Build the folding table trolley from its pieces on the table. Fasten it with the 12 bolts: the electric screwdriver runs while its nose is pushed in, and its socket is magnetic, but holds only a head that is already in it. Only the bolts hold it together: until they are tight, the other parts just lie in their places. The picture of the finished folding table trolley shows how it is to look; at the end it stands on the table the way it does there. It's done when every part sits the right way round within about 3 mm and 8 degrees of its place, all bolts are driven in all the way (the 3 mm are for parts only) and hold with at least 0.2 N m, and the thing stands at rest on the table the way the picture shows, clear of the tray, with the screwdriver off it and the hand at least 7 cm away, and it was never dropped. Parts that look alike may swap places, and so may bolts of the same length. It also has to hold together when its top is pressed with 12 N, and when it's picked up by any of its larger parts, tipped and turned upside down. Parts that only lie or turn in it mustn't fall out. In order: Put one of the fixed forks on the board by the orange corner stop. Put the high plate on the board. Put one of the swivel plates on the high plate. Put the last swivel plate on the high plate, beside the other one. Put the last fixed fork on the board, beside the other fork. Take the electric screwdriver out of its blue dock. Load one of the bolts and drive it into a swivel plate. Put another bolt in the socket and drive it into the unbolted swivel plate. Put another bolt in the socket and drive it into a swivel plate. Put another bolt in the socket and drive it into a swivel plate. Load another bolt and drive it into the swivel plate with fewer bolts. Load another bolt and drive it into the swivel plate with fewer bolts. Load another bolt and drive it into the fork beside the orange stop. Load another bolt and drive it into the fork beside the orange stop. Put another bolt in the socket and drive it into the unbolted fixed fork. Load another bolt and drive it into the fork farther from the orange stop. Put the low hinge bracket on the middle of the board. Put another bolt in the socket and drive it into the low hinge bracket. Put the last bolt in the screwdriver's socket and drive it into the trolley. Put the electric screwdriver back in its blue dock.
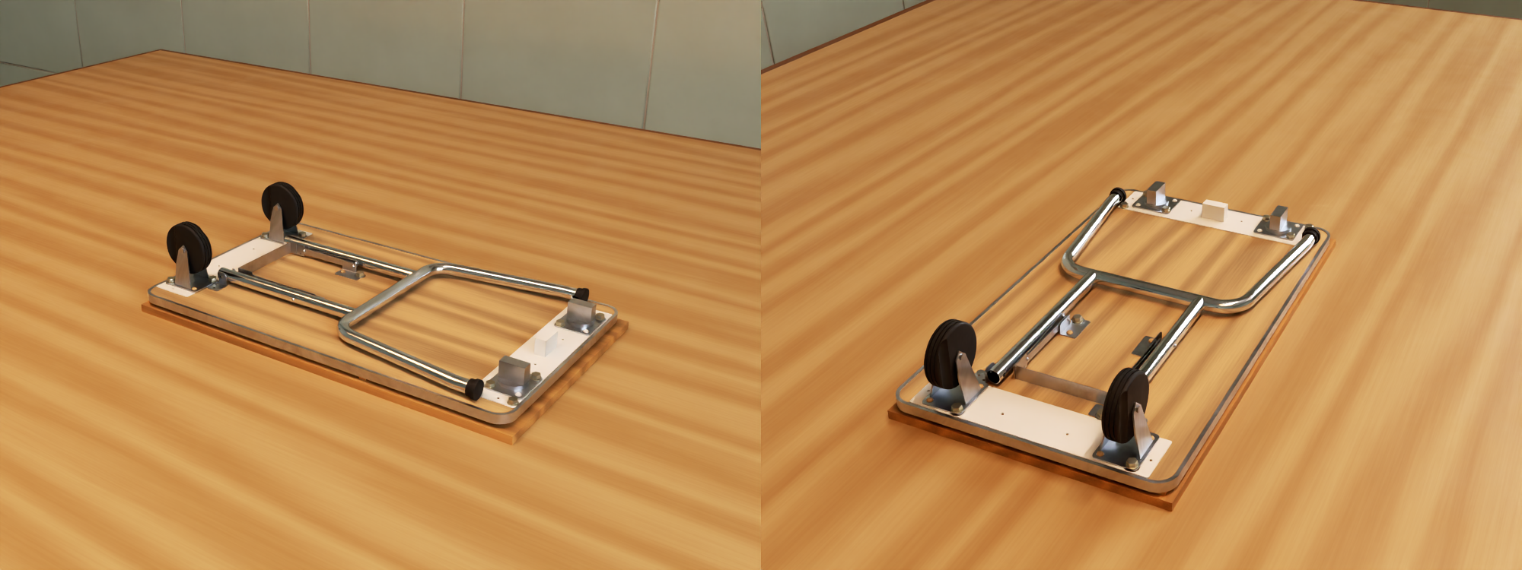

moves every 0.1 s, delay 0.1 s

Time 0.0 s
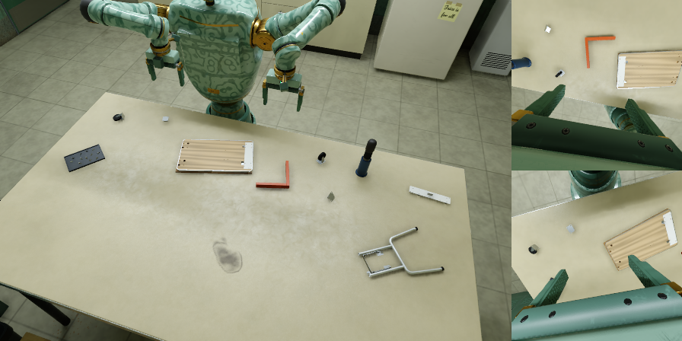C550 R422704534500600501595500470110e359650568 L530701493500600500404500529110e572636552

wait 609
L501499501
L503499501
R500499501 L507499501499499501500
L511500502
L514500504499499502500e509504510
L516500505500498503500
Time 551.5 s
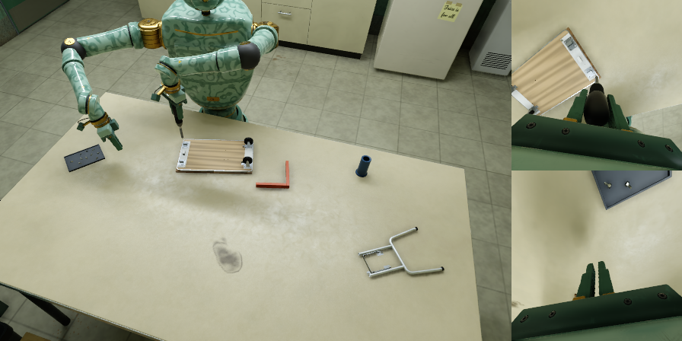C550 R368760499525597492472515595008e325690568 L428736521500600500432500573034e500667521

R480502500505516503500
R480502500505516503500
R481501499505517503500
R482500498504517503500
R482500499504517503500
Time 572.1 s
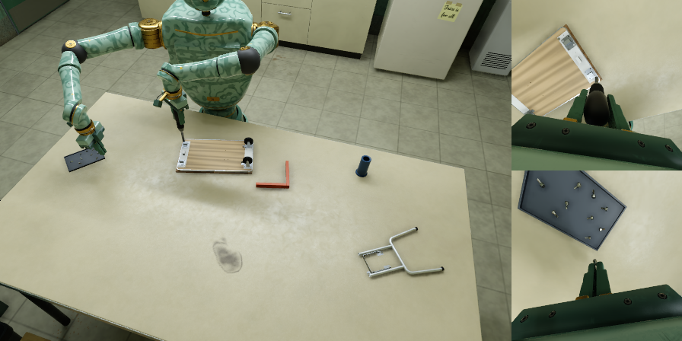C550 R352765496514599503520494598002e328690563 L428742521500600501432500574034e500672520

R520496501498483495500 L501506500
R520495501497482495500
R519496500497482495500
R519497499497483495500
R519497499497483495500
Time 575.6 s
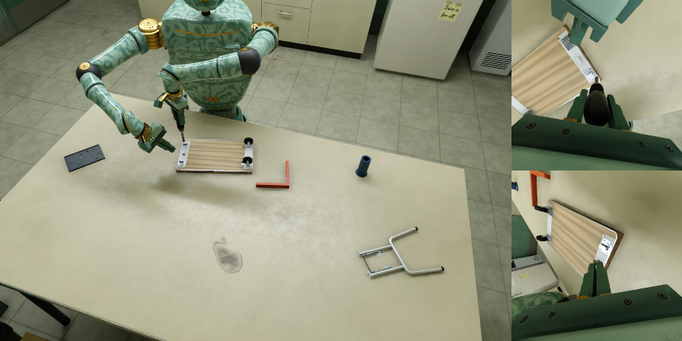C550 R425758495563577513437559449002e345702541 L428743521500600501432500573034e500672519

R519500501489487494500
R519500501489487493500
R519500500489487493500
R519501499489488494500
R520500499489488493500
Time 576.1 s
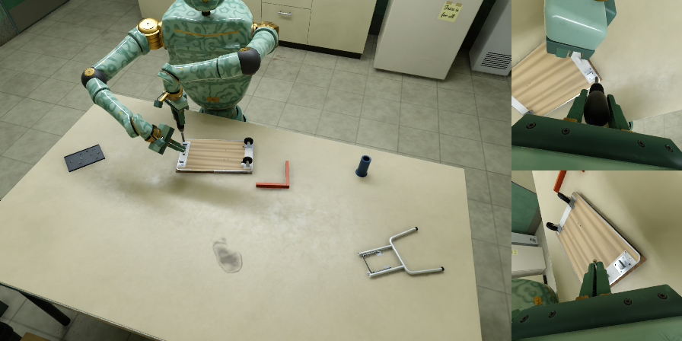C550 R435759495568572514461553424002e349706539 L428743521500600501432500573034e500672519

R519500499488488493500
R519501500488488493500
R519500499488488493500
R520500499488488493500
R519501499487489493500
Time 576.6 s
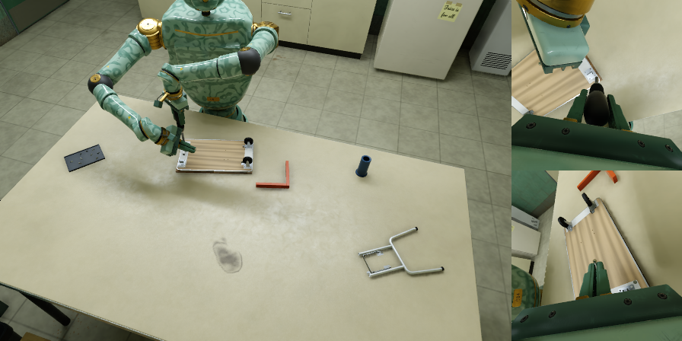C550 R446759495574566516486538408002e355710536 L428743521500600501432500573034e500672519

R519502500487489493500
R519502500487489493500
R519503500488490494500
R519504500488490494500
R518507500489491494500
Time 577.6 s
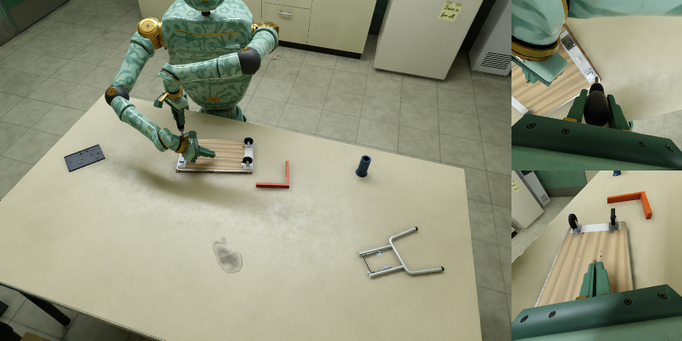C550 R465767495581556518521501402002e369722533 L428743521500600501432499573034e500672519

R503508500
R501505500
hold
R500501500
hold
hold
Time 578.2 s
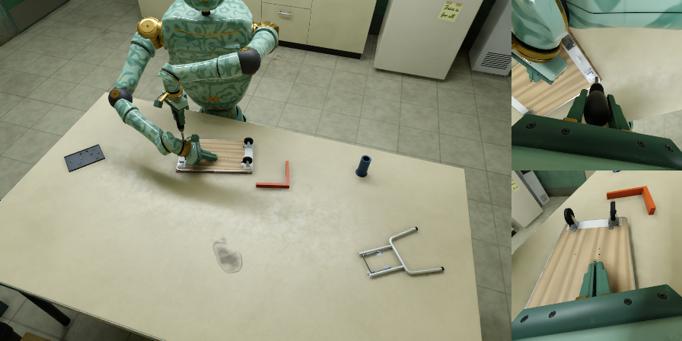C550 R466771495581556518521501402002e371724533 L428743521500600501432500573034e500672519

hold
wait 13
L501502499
L501501499
L500498500
L500495500
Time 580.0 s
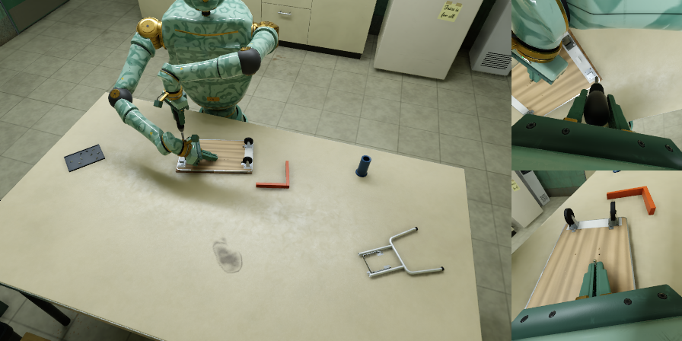C550 R466771495581556518521501402002e371724533 L428742521500600501432499574034e500672519

L501490500
L503481499500501501500
L507475497500502503500
L512472493501504505500
L519470489502506507500
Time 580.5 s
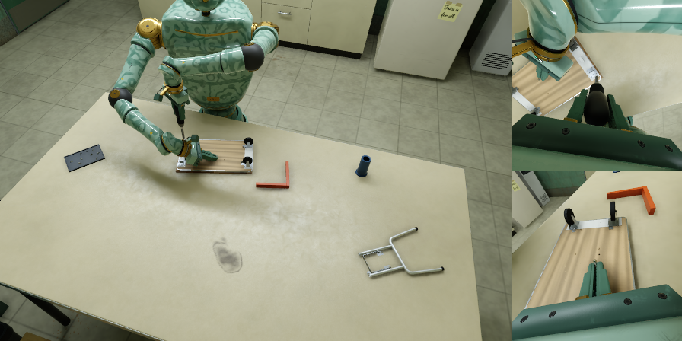C550 R466771495581556518522501402002e371724533 L430734520497600501434498575034e503668520

L525470486503508510500
L529472484503510512500
L533476482502510513500
L534482481502510514500
L534488479502511514500
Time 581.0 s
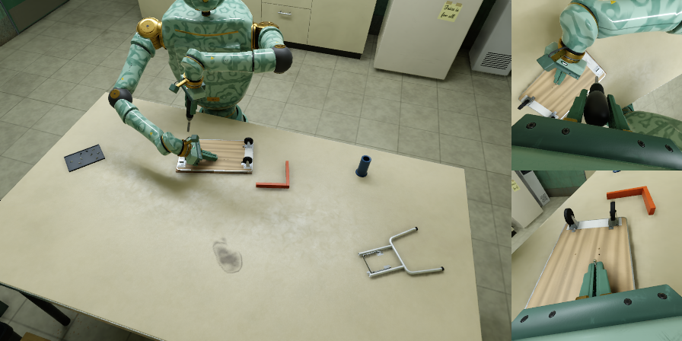C550 R466771495581556518522501402002e371724533 L445719511477597507449482584034e528669519

L535493478501511515500
R500500500 L534498477500510515500
R501498500 L534503478499510515500
R501494501 L533506480499510515500
R498489502499502501500e491491498 L531509483499508514500
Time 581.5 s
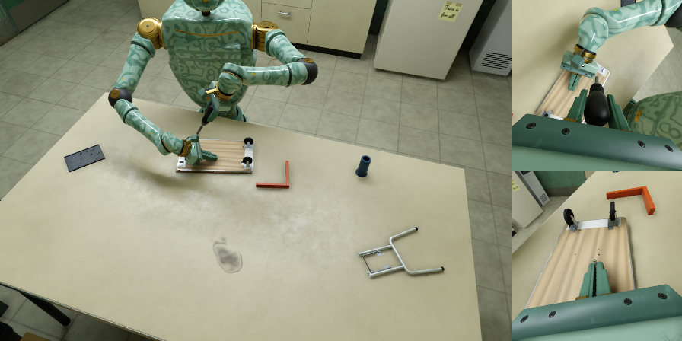C550 R466771495581556518521501402002e371724533 L464718500452587514474471592034e552684523

R494486503499505502500 L526510486499507511500
R490484505500509502500 L518509491499505507500
R488484507501512503500 L510505496499503504500
R485485509500515503500 L504502500
R484486508500516503500 L501500501500500501500
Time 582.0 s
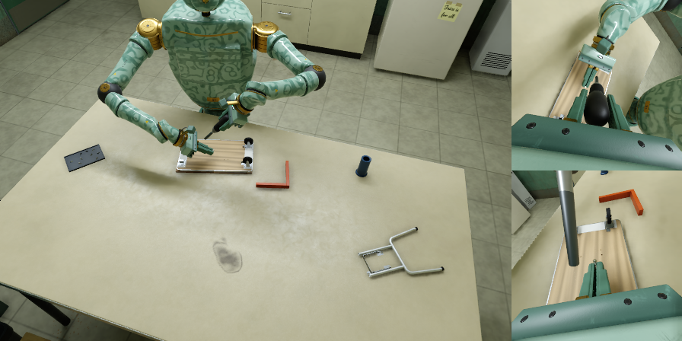C550 R462763497580560506506501400002e362718534 L475722494441579518488469594034e562695529

R483486509501517503500
R484487508500517502500
R486489507500515501500
R488491507501512501500
R491493504500508501500
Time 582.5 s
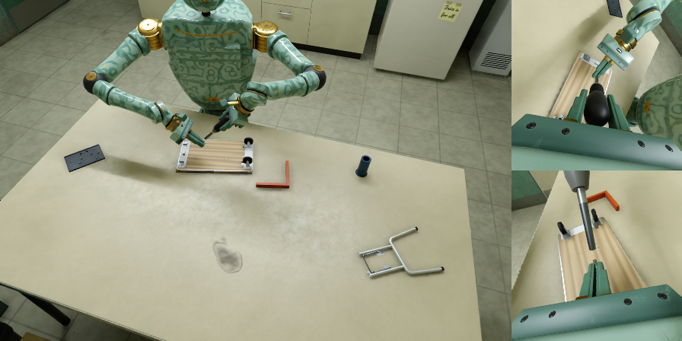C550 R453757501576563482476501403002e348710540 L475722494441579518488469594034e562696529

R495496502500505500500
R498498501
hold
hold
R500500501
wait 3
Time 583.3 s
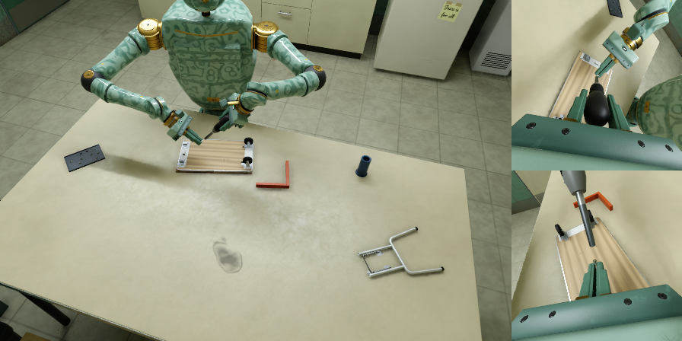C550 R451755502574563478470501405002e346709543 L475723494441579518488469594034e562696529

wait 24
L500499501
L498501502
L496503504
L494505505
L493507504
L494506503
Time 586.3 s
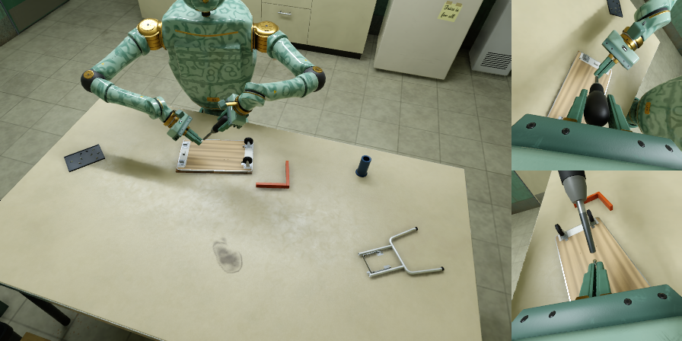C550 R451755502574563478470501405002e346709543 L473725495441579518488469594034e562697529

R500499501 L496504502
L497502502
L498502503
R500499500 L498502502
L497503502
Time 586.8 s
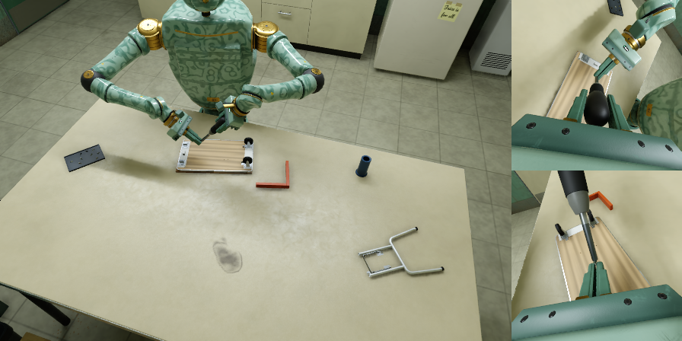C550 R451756502574563478470501405003e346709543 L471727496441579518488469594034e561698529

L497504503
R501498500499500500496 L496504504
L496504503
L496503503
R502496500500500499508 L496503503
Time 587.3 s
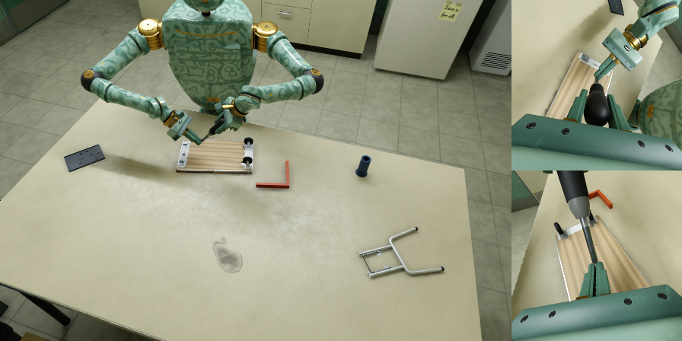C550 R451756502573564477470501405002e346709543 L470729497441579518488469594034e560699528

hold
L497503502
L498503502
hold
L498503502
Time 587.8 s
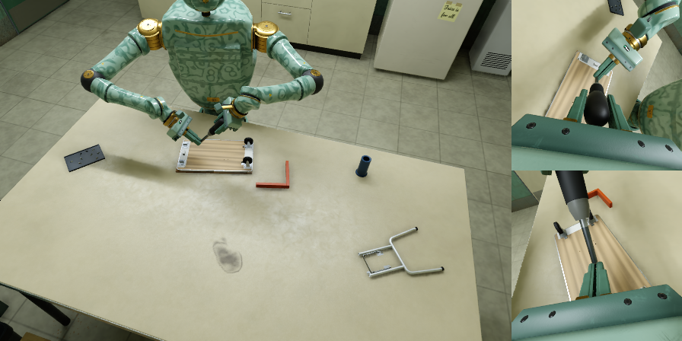C550 R451756502573565478470501405002e346709543 L469729497441579518488469594034e560700528

hold
hold
L499502502
hold
R502496500499500498508 L499502502
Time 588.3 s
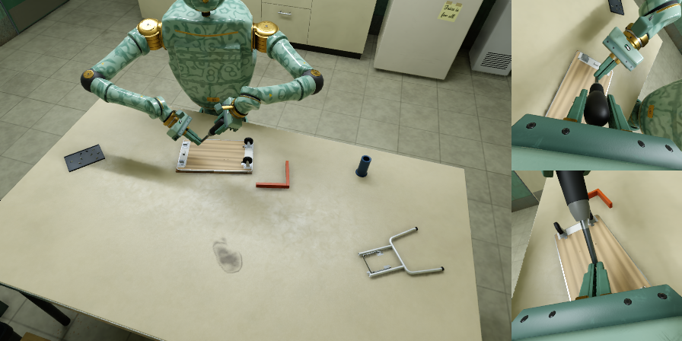C550 R451756502573565478470501405003e346709543 L470729497441579518488469594034e560700528

L499501501
L501498500
R502496500499500499500 L502495500
R502497500 L501496500
hold
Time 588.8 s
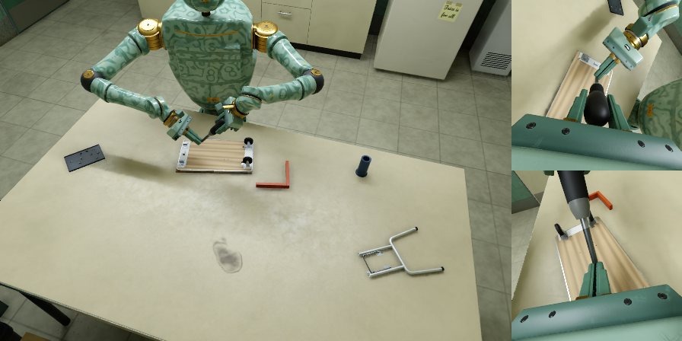C550 R451755502574564477470501405002e345709543 L471728496441579518488469594034e561699529

hold
hold
hold
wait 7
R500500500500500500514
R500500500500500500510
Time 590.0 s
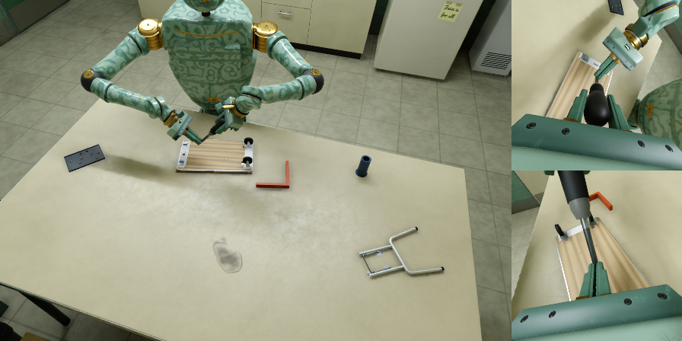C550 R451755502574563477470501405005e346709543 L471728496441579518488469594034e560699528

hold
hold
hold
hold
hold
hold
R500499501
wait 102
L501497500
L502496500
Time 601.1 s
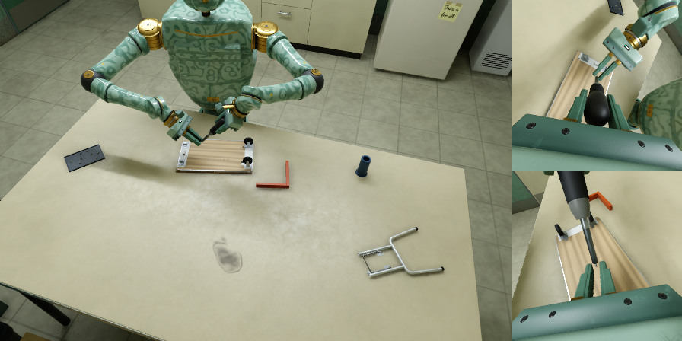C550 R451755502574563477470501405012e346709543 L470728496441579518488469594034e560699528

R499498501 L504494500
R497497502 L505492500500500499500
R493495503501501500500 L501491503500499497500
R489493503502502500503 L494492506499498495500
R486494503504504500500 L484496510499497491500
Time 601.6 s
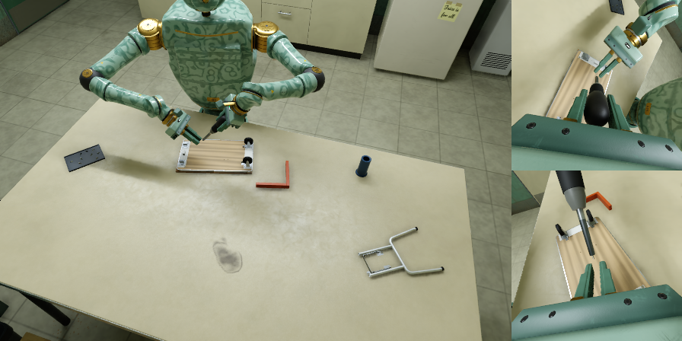C550 R449754503574564477469502405012e344709544 L471725497443580518486470594034e561697528

R484495503507506500497 L475500514499496488500
R483497502510508499497 L470503518498495486500
R484498502512510499500e492493508 L467503520498495485500
R484500502513511500497 L467503521498494485500
R482501500513512500500 L466504522497494484500
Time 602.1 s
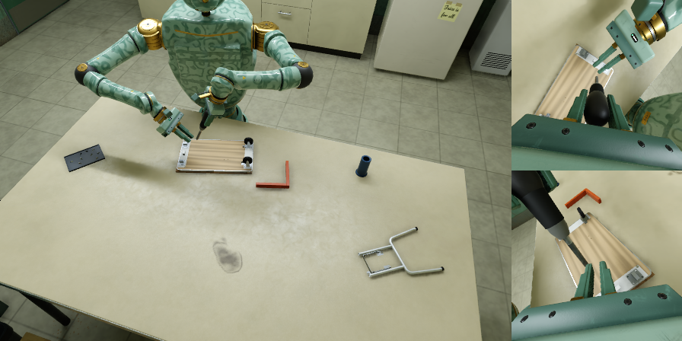C550 R441752504571567478456517412012e339706548 L456726505464593511471478593034e548687521

R482502499513512499500 L466506521496494484500
R482503499513513500500 L467506520496494485500
R484503501513513500500 L470507519497495486500
R484501501513513500500 L473507518497495488500
R483501501512512500500 L479507514497496491500
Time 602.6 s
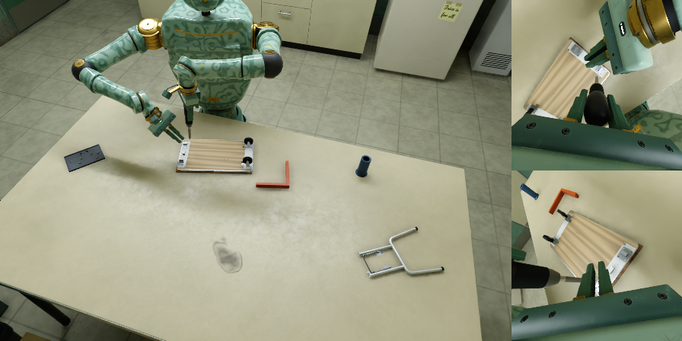C550 R431754503566572479437537432008e335704553 L439731515491600503457494590034e519673517

R483501500512513500500 L484508511498497493500
R482502500512513500500 L491507506499498496500
R482502500512513500500 L497504503
R482502499512514500500 L501502501
R483501499511514500500 L501500501
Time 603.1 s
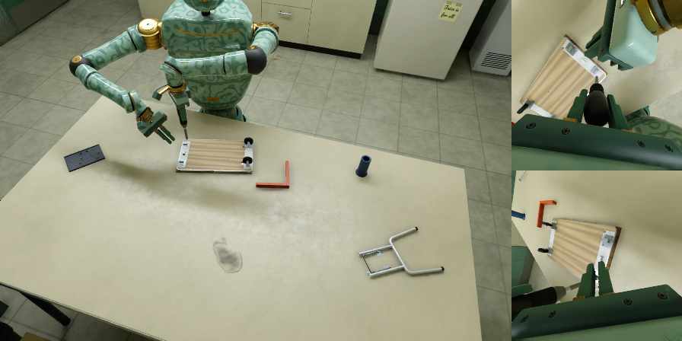C550 R421754503561577480424550460008e332703557 L433735519500600500453500588034e506670519

R483501500511513500500
R482501501511513500500
R482501501511514500500
R483502502511514501500 L500498501500500499500
R483502502511514501500
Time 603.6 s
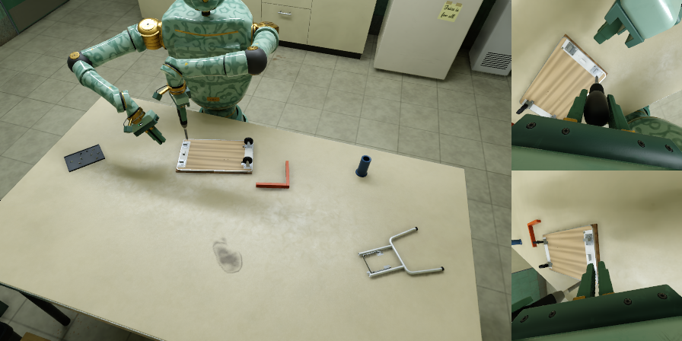C550 R412755503556581481417556492008e329701561 L433735519500600500453500588034e506671519

R482501501511515501500 L500499500
R483500500511515500500
R483501500510515500500
R483502501510515501500
R483502501510515501500
